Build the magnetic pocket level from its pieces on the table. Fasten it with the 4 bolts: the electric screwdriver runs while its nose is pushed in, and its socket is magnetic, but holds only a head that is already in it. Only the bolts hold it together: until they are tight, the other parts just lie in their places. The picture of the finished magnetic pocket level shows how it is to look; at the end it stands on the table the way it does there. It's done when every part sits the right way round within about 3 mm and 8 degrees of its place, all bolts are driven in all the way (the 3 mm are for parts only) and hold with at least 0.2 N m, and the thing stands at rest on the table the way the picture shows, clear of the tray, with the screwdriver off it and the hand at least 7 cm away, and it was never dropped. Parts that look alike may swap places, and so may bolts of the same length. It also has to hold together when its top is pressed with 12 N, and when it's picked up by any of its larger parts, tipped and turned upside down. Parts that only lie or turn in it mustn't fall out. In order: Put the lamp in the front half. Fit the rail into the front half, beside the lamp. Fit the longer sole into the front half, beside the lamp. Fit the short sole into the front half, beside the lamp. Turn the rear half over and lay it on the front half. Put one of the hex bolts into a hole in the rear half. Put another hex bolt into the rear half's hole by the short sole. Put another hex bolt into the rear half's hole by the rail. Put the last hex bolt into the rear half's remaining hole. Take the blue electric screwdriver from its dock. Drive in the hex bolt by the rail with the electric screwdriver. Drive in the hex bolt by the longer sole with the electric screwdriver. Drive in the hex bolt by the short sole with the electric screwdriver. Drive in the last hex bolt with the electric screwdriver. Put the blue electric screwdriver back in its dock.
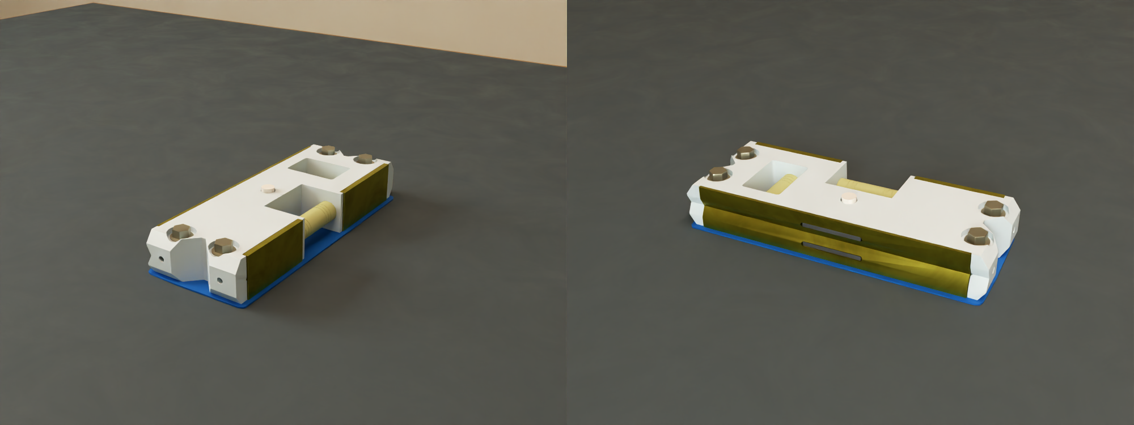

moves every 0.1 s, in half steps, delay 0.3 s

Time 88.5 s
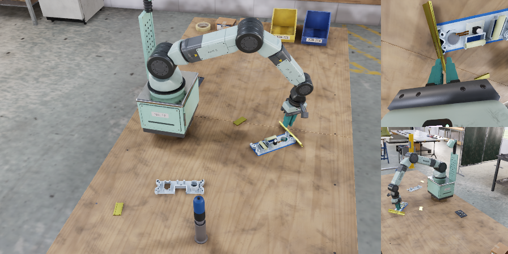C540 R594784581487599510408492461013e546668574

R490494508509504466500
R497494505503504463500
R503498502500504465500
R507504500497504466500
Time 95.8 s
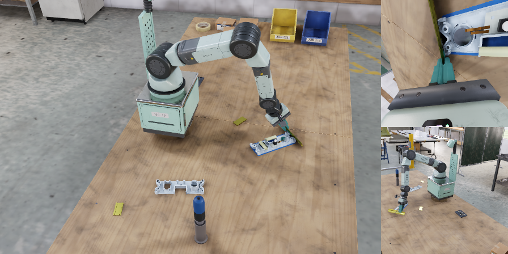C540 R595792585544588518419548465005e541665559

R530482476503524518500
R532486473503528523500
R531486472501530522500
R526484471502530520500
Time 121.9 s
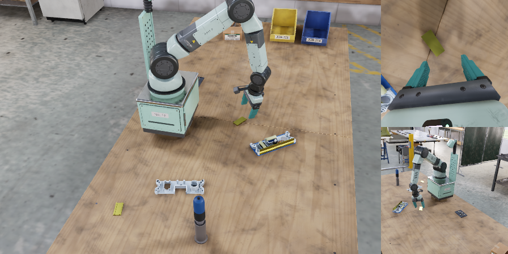C540 R553785610481596521473474593079e539651598

R491500495506528525500
R491500495506528525500
R491498495505526526500
R490498497505524526500
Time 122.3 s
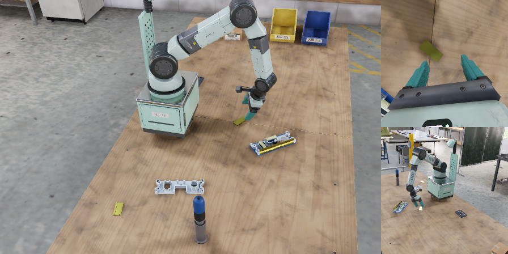C540 R551784609470589534502465594079e542656593

R491498495504526528500
R491498492503526530500e514530492
R491498492503524530500
R490498494502522529500
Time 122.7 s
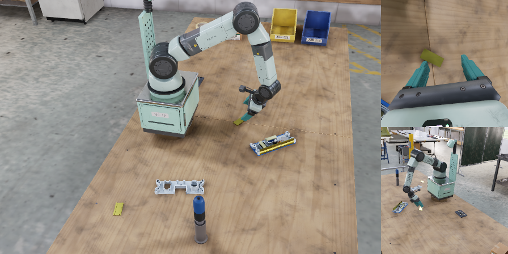C540 R549784608461580544527464589079e545661590

R491498492501522531500
R492498493501520531500
R492498493502520532500
R492496493501520533500
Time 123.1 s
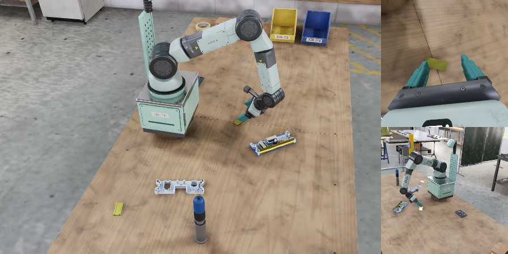C540 R547783606453570554550472582079e548667588

R492498493500518532500
R492500493500516532500
R494510494500514528500
R496520495499510522500
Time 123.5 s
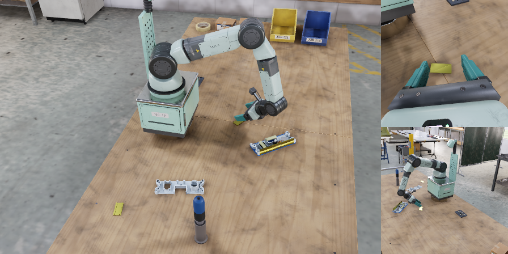C540 R546783605446557562567486573079e550675585

R497526498
R497526501
R499516502500500500500
hold
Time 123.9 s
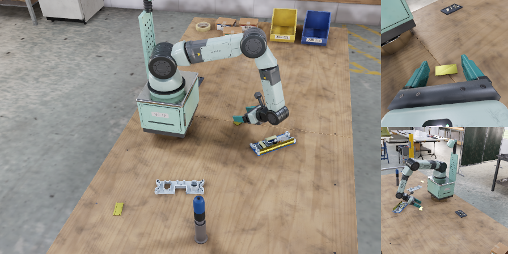C540 R544785603441547566575500566079e552684583

hold
hold
hold
hold
